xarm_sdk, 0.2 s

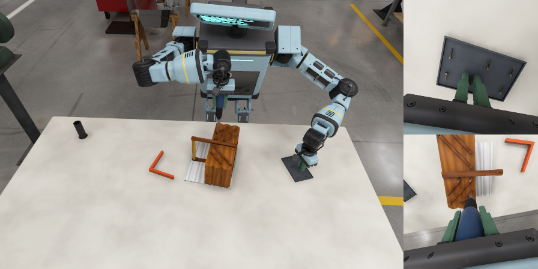R 379 -67 1084, 0 0 -100, 1 -100 0, 34. L 463 346 775, 0 0 -100, -93 -37 0, 11. Base. Camera 1283 -98 1823, -70 -4 -71, -5 100 0
right.set_servo_cartesian([379.3, -67.3, 1084.3, -179.8, 0.1, 0.4])
right.set_gripper_position(263)
left.set_servo_cartesian([463.4, 345.9, 775.4, -179.8, -0.1, -68.1])
left.set_gripper_position(83)
base.move(0.0, 0.0, 0.0)

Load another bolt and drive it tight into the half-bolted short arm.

right.set_servo_cartesian([379.3, -67.3, 1081.5, -179.8, 0.1, 0.4])
right.set_gripper_position(4)
left.set_servo_cartesian([463.4, 345.9, 774.4, -179.8, -0.1, -68.1])
left.set_gripper_position(0)
base.move(0.0, -0.1, 0.0)
